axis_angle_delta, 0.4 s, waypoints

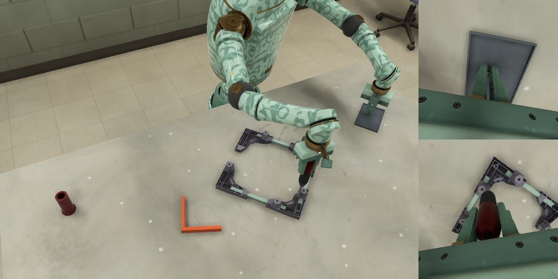R 594 -484 180, 0 0 -100, -51 -86 0, 32. L 622 84 15, -1 0 -100, 99 11 -1, 6. Base. Camera 774 -1204 1086, -41 51 -75, 78 63 0

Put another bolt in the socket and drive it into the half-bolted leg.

right position: 0.0 0.0 -0.3; rotation: 0.70 0.72 0.02 0.4; gripper: 0.0
left position: 0.2 0.2 1.1; gripper: 0.0
base: 0.0 0.0 0.0
